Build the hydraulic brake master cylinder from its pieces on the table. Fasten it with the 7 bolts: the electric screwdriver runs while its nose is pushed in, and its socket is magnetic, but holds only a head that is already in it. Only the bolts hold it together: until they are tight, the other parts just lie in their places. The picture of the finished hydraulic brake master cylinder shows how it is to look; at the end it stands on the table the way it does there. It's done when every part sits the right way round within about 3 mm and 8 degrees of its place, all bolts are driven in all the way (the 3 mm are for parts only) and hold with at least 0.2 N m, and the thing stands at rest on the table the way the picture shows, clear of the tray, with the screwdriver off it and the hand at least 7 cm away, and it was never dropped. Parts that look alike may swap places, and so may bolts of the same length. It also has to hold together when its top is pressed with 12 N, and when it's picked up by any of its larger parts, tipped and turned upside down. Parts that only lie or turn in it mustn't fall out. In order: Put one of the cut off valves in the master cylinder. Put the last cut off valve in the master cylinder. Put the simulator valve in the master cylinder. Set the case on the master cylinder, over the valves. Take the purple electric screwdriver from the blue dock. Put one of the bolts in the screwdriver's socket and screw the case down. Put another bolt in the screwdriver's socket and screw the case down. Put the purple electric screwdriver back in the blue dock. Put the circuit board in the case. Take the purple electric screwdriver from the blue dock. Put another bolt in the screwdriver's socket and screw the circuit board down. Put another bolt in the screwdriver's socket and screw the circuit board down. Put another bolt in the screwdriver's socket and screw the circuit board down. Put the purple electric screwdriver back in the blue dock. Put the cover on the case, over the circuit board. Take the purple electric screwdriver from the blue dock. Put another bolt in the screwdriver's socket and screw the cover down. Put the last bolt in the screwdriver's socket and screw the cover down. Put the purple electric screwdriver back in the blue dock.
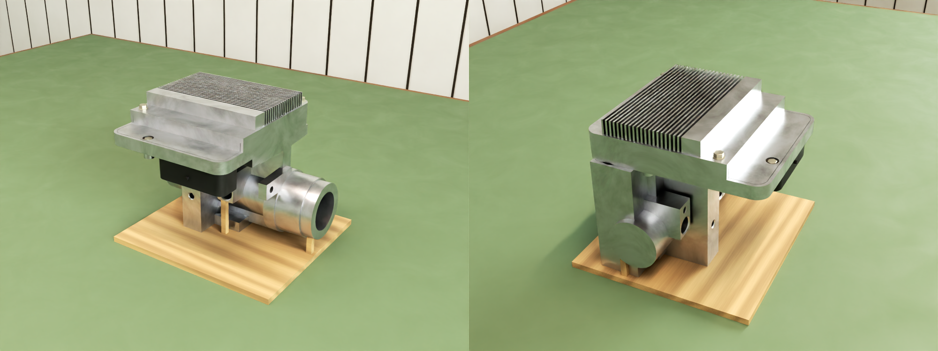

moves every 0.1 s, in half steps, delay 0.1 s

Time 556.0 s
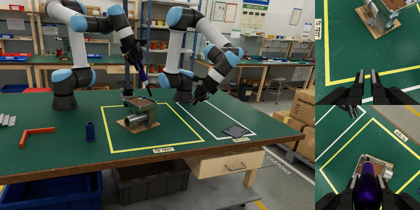C521 R476553523538592496458513410034 L554595514449586505480483596011

R441490523505500554500 L598534503519458475500
R463510514504500536500 L598536503517456475500
R482518505503500520500 L594536503515458475500
R492510502 L596536503513456475500
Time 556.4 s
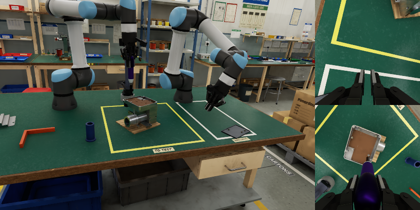C521 R466553527505600499455501411034 L576602514463593504447476581011

L594532503511456477500
L594532501511456477500
L590530501509458476500
L586530500505458476500
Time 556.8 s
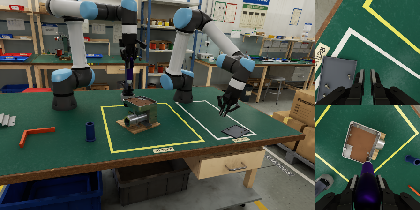C521 R465554527503600499455501411034 L596609515478597503420480557011

L582530500503458478500
L582532500503460478500
L578534500501462480500
L572536498499464482500
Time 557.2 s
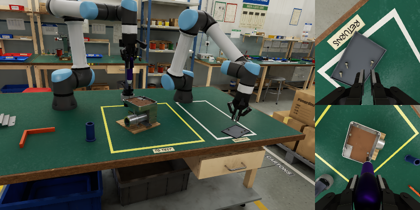C521 R465554527503600499455501411034 L614616515492600501405492530011

L556538499499472484500
L534540500501484490500
L514530499500492496500
L504516500
